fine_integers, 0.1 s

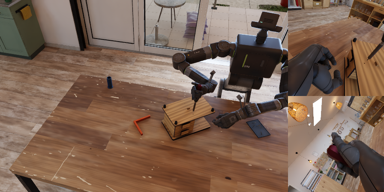R 544 -336 1144, 94 20 27, 18 -98 12, 0, tips 65 97 78, 21 36 83, 6 30 71, -11 29 67, -27 40 74. L 546 -220 971, -37 -64 -67, -87 49 0, 5, tips 17 -32 106, 18 -62 108, 6 -43 74, -10 -40 66, -21 -39 59. Base. Camera 1574 -375 2065, -70 -20 -69, -27 96 -1
54375,-33584,114416,-18306,-3093,-24463,0,6485,9677,7767,2098,3585,8281,566,2989,7094,-1062,2872,6655,-2748,4037,7361,54595,-21966,97063,11909,-20440,5266,507,1745,-3250,10631,1807,-6205,10810,650,-4309,7391,-978,-4020,6563,-2104,-3917,5915,0,0,0

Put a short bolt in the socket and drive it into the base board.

54405,-33721,113460,-18372,-2996,-24519,0,6436,9516,8031,2104,3428,7726,551,3154,6497,-1090,3006,6207,-2740,4028,7138,54581,-21953,97073,11907,-20429,5272,467,1715,-3333,10618,1807,-6184,10808,648,-4317,7409,-983,-4073,6526,-2118,-3955,5869,6,-6,-1
